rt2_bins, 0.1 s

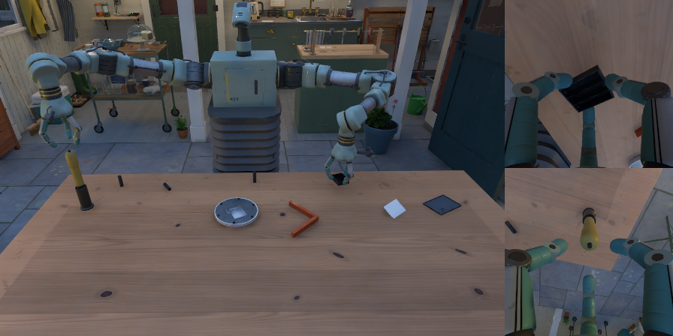R 484 -594 1041, 0 0 -100, -26 -97 0, 62, tips 0 -39 147, 34 19 146, -34 19 147. L 401 375 826, 0 0 -100, 95 30 0, 49, tips 0 31 146, 28 -16 146, -30 -17 146. Base. Camera 1532 41 1545, -86 -1 -51, 0 100 -1

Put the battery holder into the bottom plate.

0 128 128 128 128 128 128 144 128 128 128 128 128 128 128 128 128 133 116 130 128 129 103 194 128 128 128 128 128 128 128 128 128 128 128 128
